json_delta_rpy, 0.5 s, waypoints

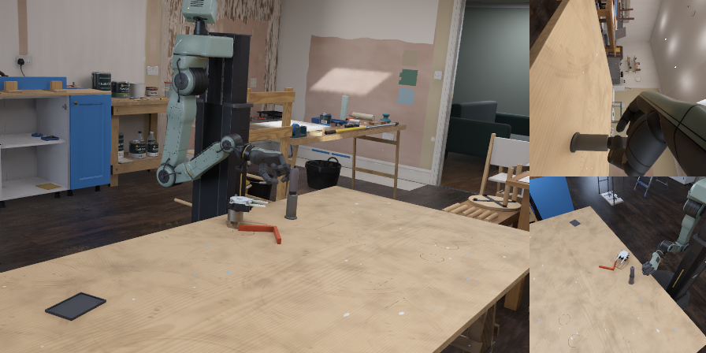R 13 442 119, 33 75 -57, -80 55 25, 1, tips 22 42 129, 24 71 130, 8 52 89, -13 48 80. Base. Camera 1710 1706 615, -76 -61 -22, -63 77 7

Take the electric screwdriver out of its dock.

{"arm": {"position": {"x": 0.6, "y": 4.4, "z": 20.1}, "rotation": {"roll": 17.3, "pitch": -21.4, "yaw": 5.8}, "thumb": {"thumb_x": 0.1, "thumb_y": -0.2, "thumb_z": 0.1}, "index": {"index_x": -0.1, "index_y": -0.1, "index_z": 0.0}, "middle": {"middle_x": -0.1, "middle_y": 0.0, "middle_z": -0.4}, "ring": {"ring_x": 0.0, "ring_y": 0.0, "ring_z": 0.3}}, "base": {"forward": -0.1, "left": 0.0, "turn_left": 0.0}}
